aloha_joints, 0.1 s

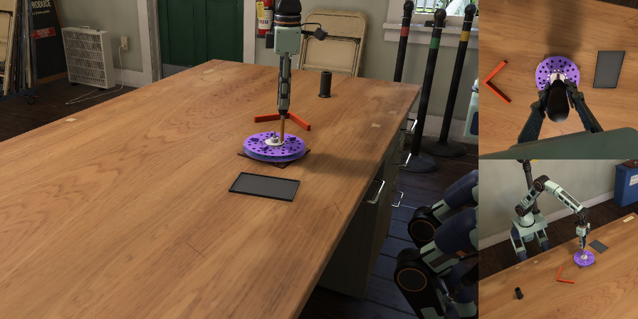R joints -28 37 -1 84 0 58 3, 526 264 157, 1 0 -100, -42 91 -1, 32. Torso joints 307. Base. Camera 110 1312 509, 42 -81 -42, -89 -46 1
[-0.497, 0.643, -0.009, 1.473, 0.004, 1.021, 0.052, 0.23, 0.307, 0.000, 0.000, 0.000]

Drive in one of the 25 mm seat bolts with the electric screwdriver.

[-0.496, 0.647, -0.009, 1.476, 0.005, 1.013, 0.051, 0.00, 0.307, 0.000, 0.000, 0.000]
